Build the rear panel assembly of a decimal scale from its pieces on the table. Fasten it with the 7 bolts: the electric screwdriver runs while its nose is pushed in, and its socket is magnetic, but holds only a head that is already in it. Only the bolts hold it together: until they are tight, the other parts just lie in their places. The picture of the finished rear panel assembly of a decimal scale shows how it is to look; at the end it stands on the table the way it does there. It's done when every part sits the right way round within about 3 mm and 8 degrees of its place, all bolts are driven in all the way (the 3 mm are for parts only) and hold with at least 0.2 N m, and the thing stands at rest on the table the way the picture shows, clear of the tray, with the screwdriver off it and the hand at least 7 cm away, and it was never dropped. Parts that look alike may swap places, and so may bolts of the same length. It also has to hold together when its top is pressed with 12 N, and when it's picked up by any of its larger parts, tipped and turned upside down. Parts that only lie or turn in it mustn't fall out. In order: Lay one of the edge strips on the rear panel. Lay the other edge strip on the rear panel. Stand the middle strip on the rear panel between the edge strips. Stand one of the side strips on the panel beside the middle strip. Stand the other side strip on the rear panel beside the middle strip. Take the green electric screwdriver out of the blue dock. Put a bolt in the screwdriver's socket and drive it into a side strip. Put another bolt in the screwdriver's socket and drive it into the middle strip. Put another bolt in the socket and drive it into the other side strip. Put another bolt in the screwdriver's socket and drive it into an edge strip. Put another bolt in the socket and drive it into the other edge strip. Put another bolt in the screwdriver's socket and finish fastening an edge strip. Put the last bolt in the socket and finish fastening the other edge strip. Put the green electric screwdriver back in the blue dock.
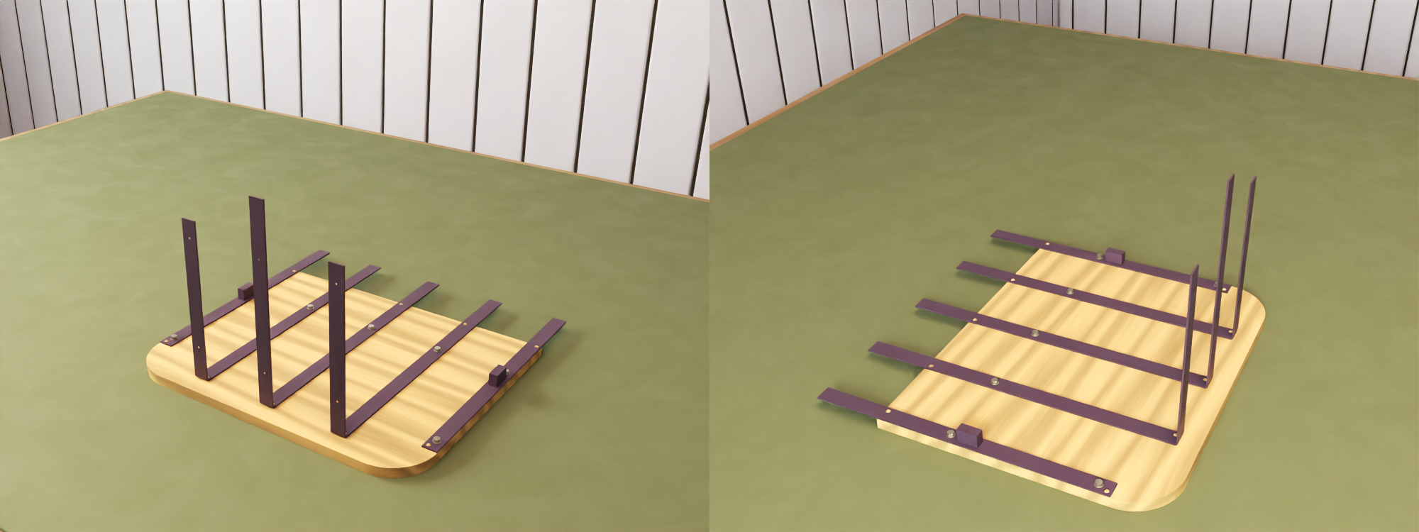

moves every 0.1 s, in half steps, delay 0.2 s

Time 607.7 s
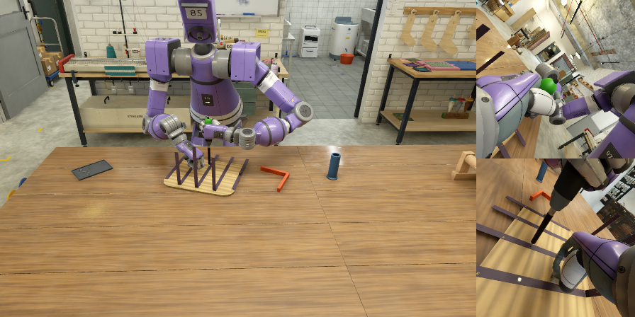C530 R459690553500600500588500452000t518540606i520550607m507545564r490543556e400668619 L466643579449496586586504552000t535436603i520462567m505463567r491465560e572640592

hold
hold
Li501491490
hold
hold
Lr500490493
Lm500492493
hold
Li501491490
Lm501492493
hold
Lr499490493
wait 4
Li500491490m499492493
hold
Lr498490493
hold
hold
hold
Li501492490
hold
Li502492490m501493493r500491492
hold
hold
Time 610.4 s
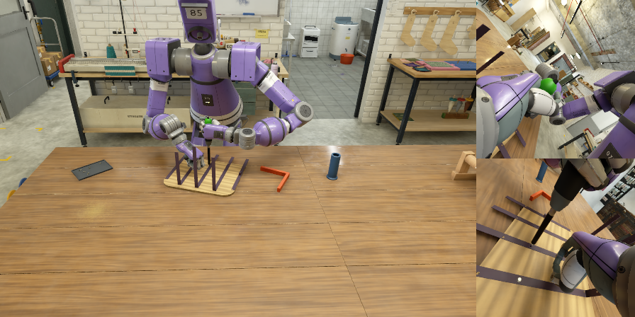C530 R459690553500600500588500452000t518540606i520550607m507545564r490543556e400668619 L466643579448496586586504552000t535436603i520462567m505463567r490465561e572640592

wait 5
L500502500i501491491
L500504500r499490493
L499506501m499492493
L499506501
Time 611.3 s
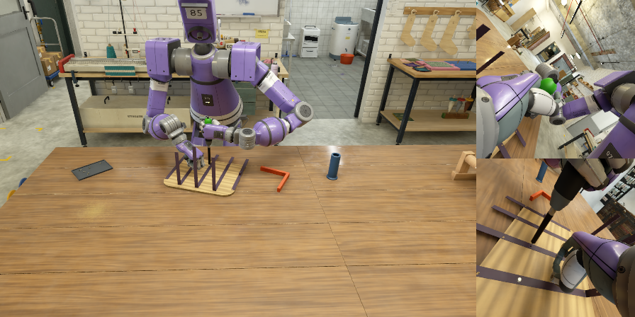C530 R459690553500600500588500452000t518540606i520550607m507545564r490543556e400668619 L466643579448496586586504552000t535436603i520462567m506463567r491465560e572640592

hold
hold
L500500500
hold
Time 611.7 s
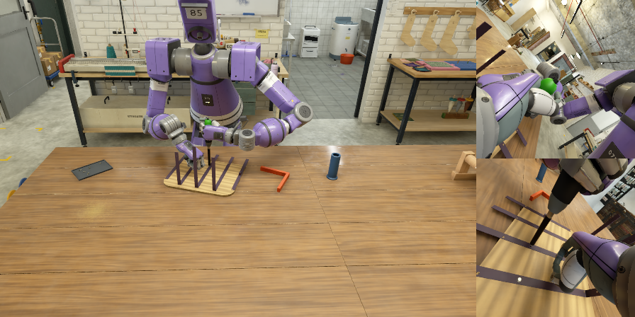C530 R459690553500600500588500452000t518540606i520550607m507545564r490543556e400668619 L466644579449496586586504552000t535436603i520462567m505463567r491465561e571641593

hold
Lm500493493
hold
hold
hold
Li501492490m501493493
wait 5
Li500492490
Lm500493493
hold
hold
hold
Li501492490m499493493
hold
hold
hold
hold
L500500500
L500502500
L500504500m501493493
L500504500
L500504500i502492490
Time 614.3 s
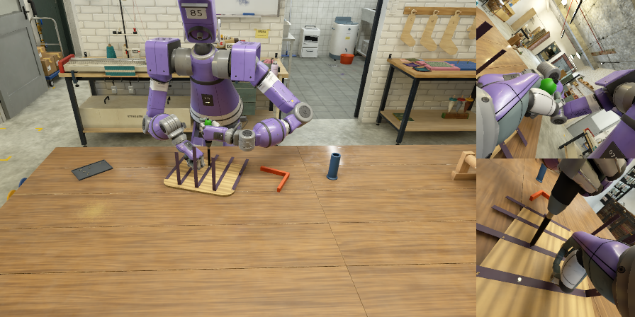C530 R459690553500600500588500452000t518540606i520550607m507545564r490543556e400668619 L466645579449496586586504552000t535436603i520462567m505463567r490465561e571641593

L500504500
hold
hold
hold
Li501492490
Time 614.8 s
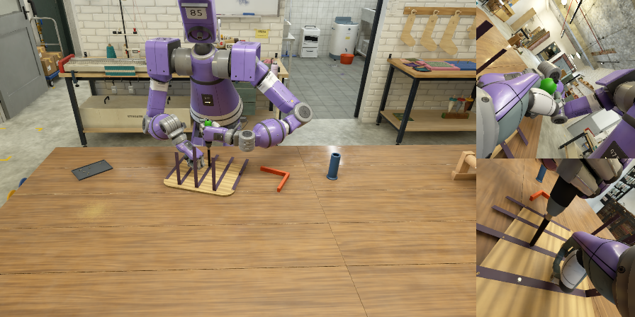C530 R459690553500600500588500452000t518540606i520550607m507545564r490543556e400668619 L466645579449497586586504552000t535436603i521462567m506463567r491465561e571642593

hold
hold
Lm499492493
Li500492490
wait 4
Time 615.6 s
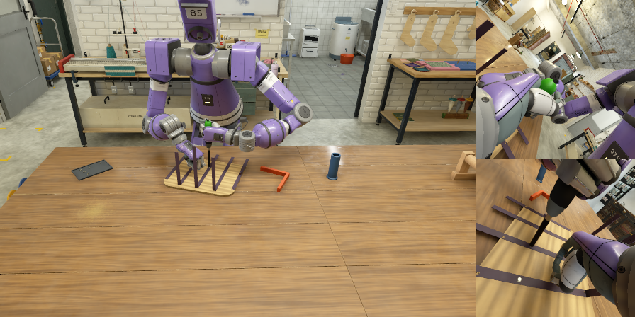C530 R459690553500600500588500452000t518540606i520550607m507545564r490543556e400668619 L466646579448497586586504552000t535436603i520462567m505463567r490465561e571642593

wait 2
Li501492490
Lm501493493
Lr499491492
L501498501
hold
L501498499
hold
L501500499
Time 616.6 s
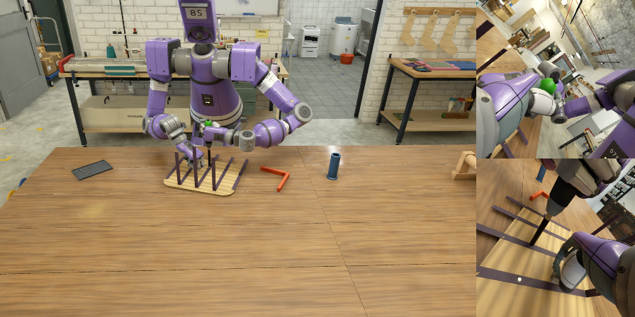C530 R459690553500600500588500452000t518540606i520550607m507545564r490543556e400668619 L466645579449497586586504552000t535436603i520462567m506463567r490465560e571641593

hold
Lm500492493
Li502492490
L499500501
Lr499490493
L499498501
L499498501m499492493
hold
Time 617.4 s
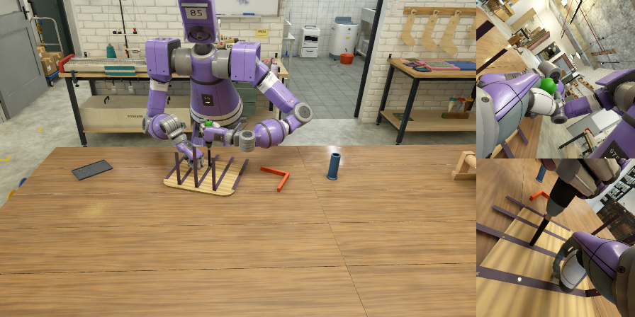C530 R459690553500600500588500452000t518540606i520550607m507545564r490543556e400668619 L466645579449496586586504552000t535436603i521462567m506463567r490465560e571642593

L500500500i501491490
hold
hold
hold
hold
Li501491490m500492493
hold
hold
hold
Lm501492493
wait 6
Lm500492493
L500500500i500491491
L500504500
L500506500
L500506500m499493493
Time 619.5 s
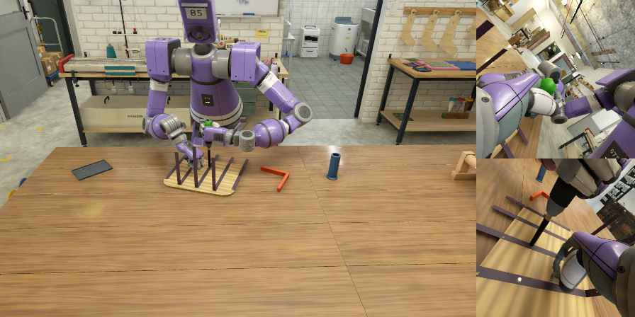C530 R459690553500600500588500452000t518540606i520550607m507545564r490543556e400668619 L466645579449497586586504552000t535436603i520462567m506463567r490465560e571642593

L501506501i501492490
L501508499r500490493
L501508499
hold
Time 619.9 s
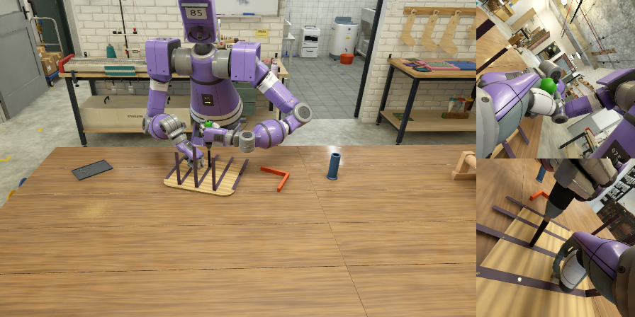C530 R459690553500600500588500452000t518540606i520550607m507545564r490543556e400668619 L466646579449497586586504552000t535436602i520462567m505463567r490465561e571642593

Li501492490
hold
L500506497m500493493
Lr499491492
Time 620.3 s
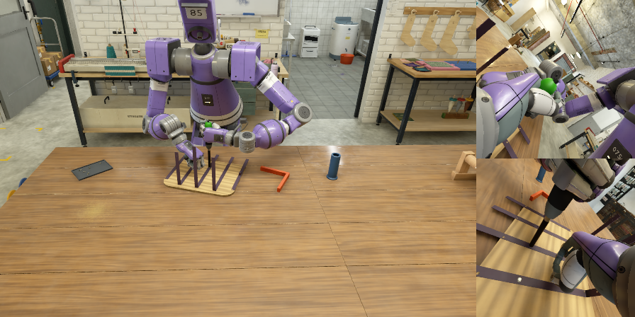C530 R459690553500600500588500452000t518540606i520550607m507545564r490543556e400668619 L466647579449497586586505552000t535436602i520462567m505463567r491465561e571642593

L501506499
hold
L501506499
hold
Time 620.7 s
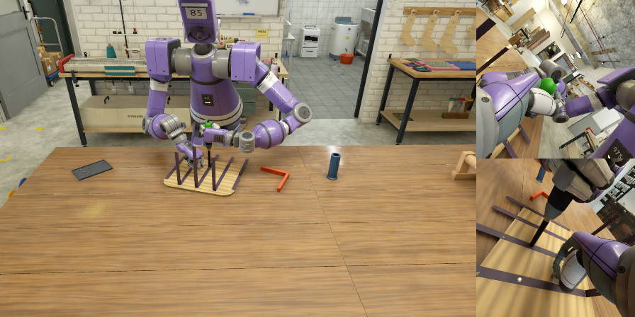C530 R459690553500600500588500452000t518540606i520550607m507545564r490543556e400668619 L466647579449497586586505552000t535436602i520462567m505463567r491465561e571642593

hold
L501506499m501493493
hold
hold
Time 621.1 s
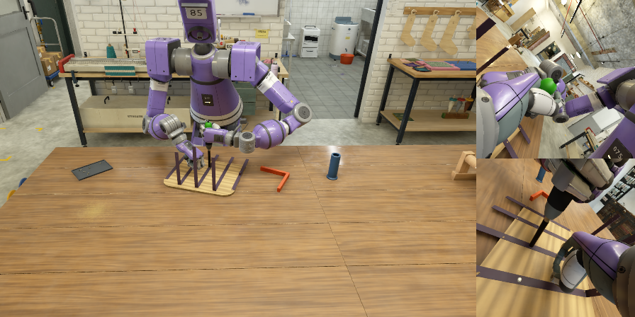C530 R459690553500600500588500452000t518540606i520550607m507545564r490543556e400668619 L466647579449497586586505551000t535436602i520462567m505463567r491465561e571642593

L500508497r499491492
hold
Li501492490
Lm499493493
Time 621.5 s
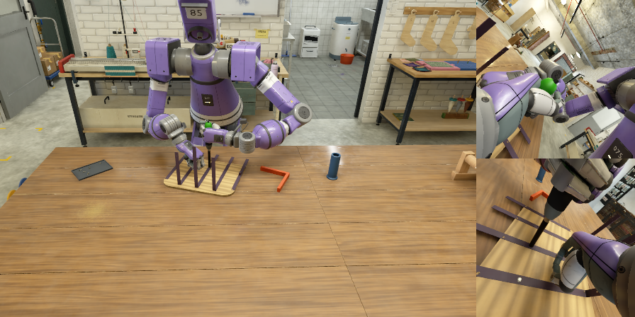C530 R459690553500600500588500452000t518540606i520550607m507545564r490543556e400668619 L466648579449497586586505551000t535436602i520462567m506463567r491465560e571642593

L501508499r498491493
hold
hold
hold
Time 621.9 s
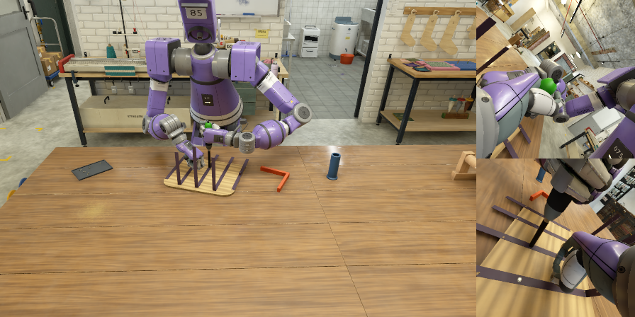C530 R459690553500600500588500452000t518540606i520550607m507545564r490543556e400668619 L466648579449498586586505551000t535436602i520462567m505463567r490465560e571642593

hold
L500508497
Lr500491493
hold
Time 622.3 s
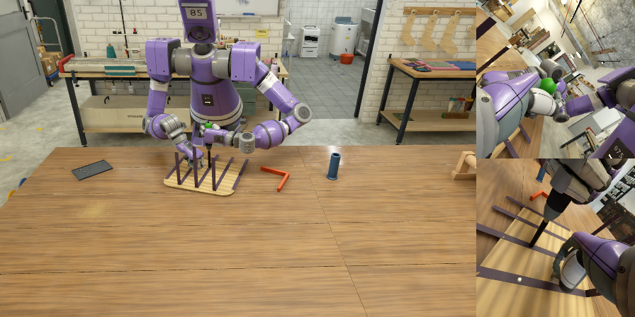C530 R459690553500600500588500452000t518540606i520550607m507545564r490543556e400668619 L466648579449498586586505551000t535436602i520462567m505463567r490465561e571642593

hold
hold
hold
hold
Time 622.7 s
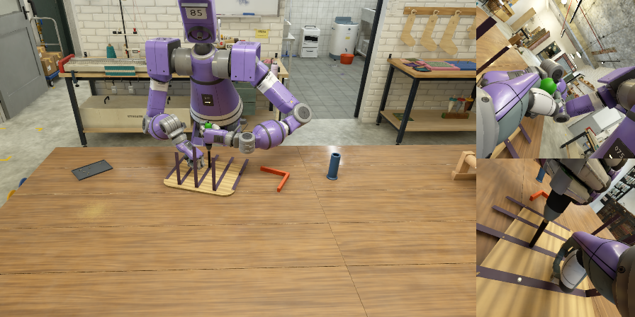C530 R459690553500600500588500452000t518540606i520550607m507545564r490543556e400668619 L466648579449498586586505551000t535436602i520462567m505463567r491465561e571642593

hold
hold
hold
Lr499491492
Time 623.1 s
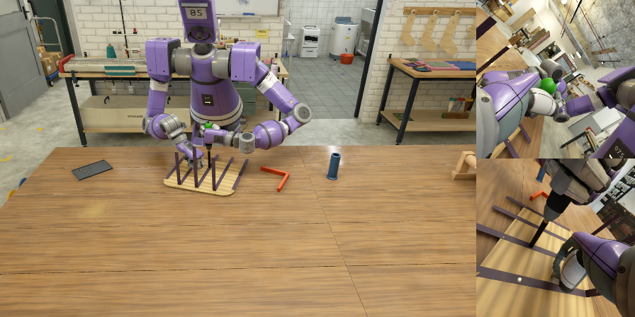C530 R459690553500600500588500452000t518540606i520550607m507545564r490543556e400668619 L466648579449498586586505551000t535436602i520462567m505463567r491465561e570642593

Lm500493493
hold
hold
hold
hold
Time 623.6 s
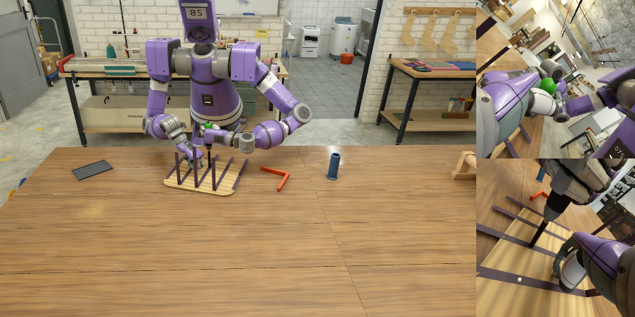C530 R459690553500600500588500452000t518540606i520550607m507545564r490543556e400668619 L466648579449498586586505551000t535436602i520462567m505463567r491465561e571642593

hold
hold
hold
Lr499491492
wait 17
Lm500493492
hold
hold
hold
hold
hold
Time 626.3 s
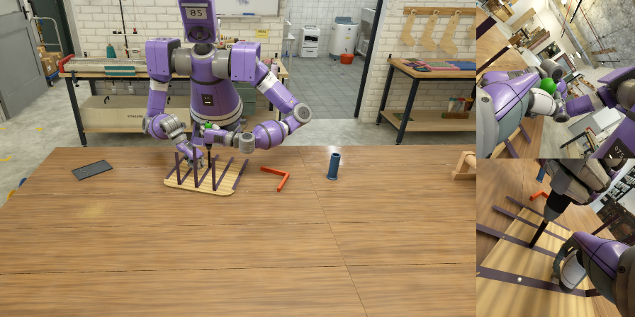C530 R459690553500600500588500452000t518540606i520550607m507545564r490543556e400668619 L466648579449498586586505551000t535436602i520462567m506463566r491465560e570643593

hold
Lm500493493
hold
hold
hold
hold
hold
Lm500492493
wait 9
Lr498490493
hold
hold
hold
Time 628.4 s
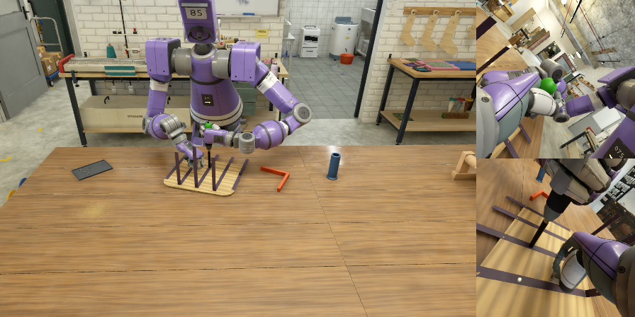C530 R459690553500600500588500452000t518540606i520550607m507545564r490543556e400668619 L466648579449498586586505551000t535436602i520462567m506463567r490465560e570643593

hold
hold
Lr499491493
hold
hold
hold
Lm499492493r500491492
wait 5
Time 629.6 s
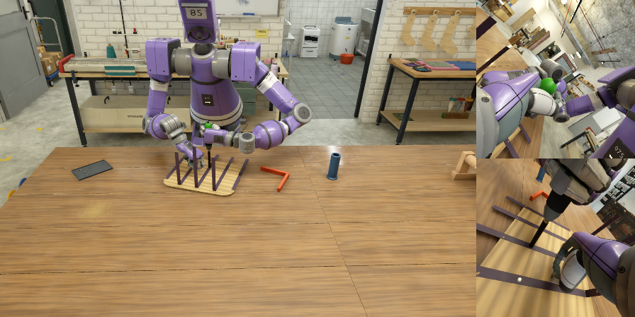C530 R459690553500600500588500452000t518540606i520550607m507545564r490543556e400668619 L466648579449498586586505551000t535436602i520462567m505463567r491465560e570643593

hold
hold
hold
hold
Lm500493493
hold
hold
hold
Lr499490493
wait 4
R494488500t500502499i500498499r500500501 L501482499
R482468498497504500500t500498500i499503500m500499504r500499504 L501436499m501493493r498491493e517472486
R458458496493508496500t500493502i499509501m500498508r500499505e480496514 L500414500
R429464496489514491500t500492501i498511501m499499509r500499505 L500430503
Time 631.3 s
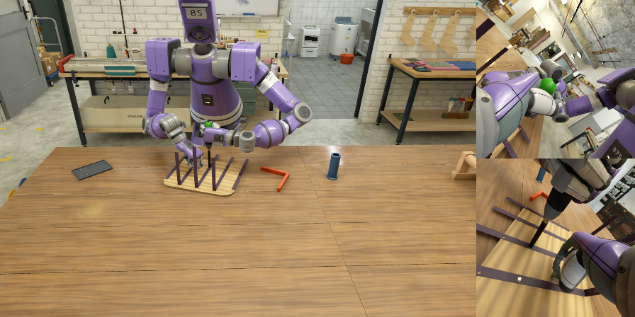C530 R458688553500600500587500452000t518540606i520550607m507545564r490543557e400668619 L467645579448497586586504552000t535436602i520462567m505463567r491465561e571642593

R407474496486518488500m500498504r500499505 L500456503
R398486495485518487500m500500502r500499504 L500482500
R394496494485520487500m500501501r500499503e449476580 Lr500491492
R393502495483522488500 L500500500m500493493
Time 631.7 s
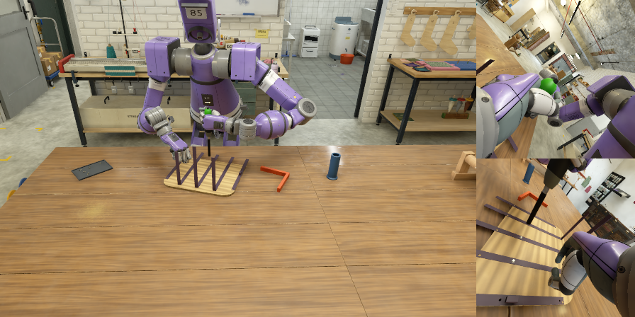C530 R442681551506599490581489443004t518533607i518561608m506542573r490541564e392666626 L467632579448497586586504552000t535436602i520462567m506463567r490465561e574636590

R393504495483520488500
R393508495482520487500e475472569
R393508495482518487500
R393504498483518488500e488476551 Lm499492493
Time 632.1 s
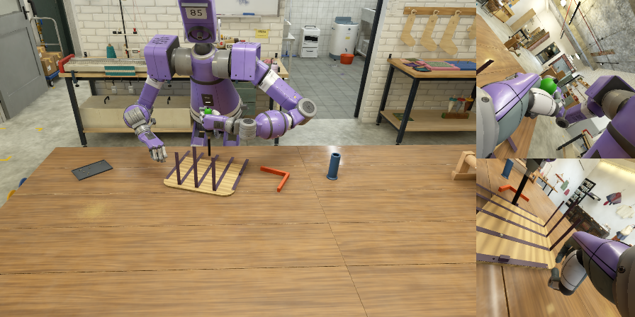C530 R419680550513596477571474434005t518532607i518562608m506543574r490540566e382660642 L467632579448497586585504552000t535436602i520462567m506463567r491465560e574636590

R391498500483514488500
R394496500482510490500e494486523
R394488502482504490500
R398478510480496491500
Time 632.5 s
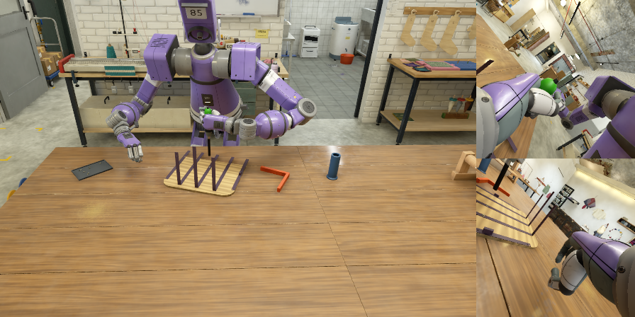C530 R397681549519591463560459431005t518532607i518562608m506543574r490540566e378655653 L467632579448497586585504552000t535436602i520462567m505463567r491465560e574636590

R402472514485490495500
R401474515492486500500 Lr499490493
R402488511504488504500
R400508503517498509500 Lm500492493
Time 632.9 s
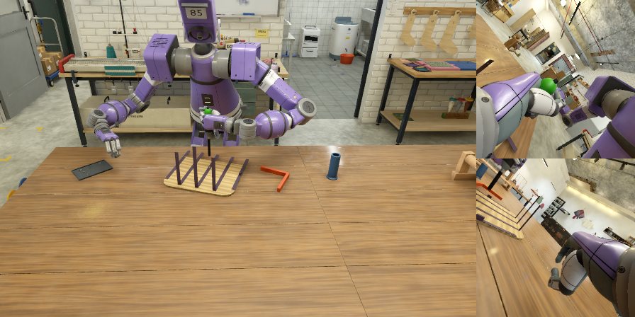C530 R375676551525584453560448439005t518532607i518562608m506543574r490540566e375652654 L467632579448497586585504552000t535436602i520462567m505463567r491465560e574636590

R407526496528508512500
R410536490532512513500
R415540487534514515500
R421540487534516515500
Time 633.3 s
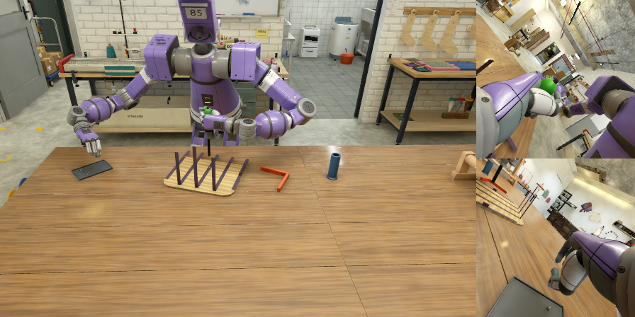C530 R354678552520591465562460433005t518532607i518562608m506543574r490540566e364645647 L467632579448496586585504552000t535436602i520462567m505463567r490465561e574636590

R431538489529516513500 Lm501492493
R444534491522514512500
R459526492518510510500
R472516494513506507500
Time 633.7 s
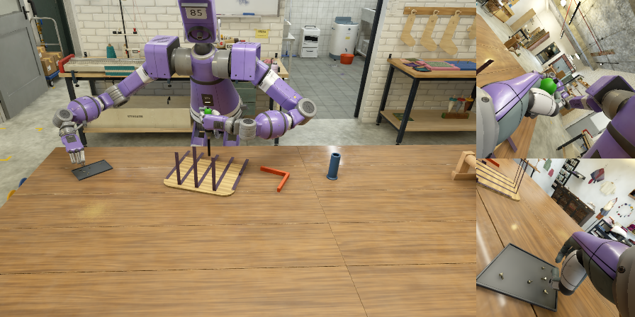C530 R337687550509598485557483420005t518532607i518562608m506543574r490540566e355638637 L467632579448496586585504552000t535436602i520462567m506463567r490465561e574636590

R483510497507504504500
hold
hold
Lm500493493
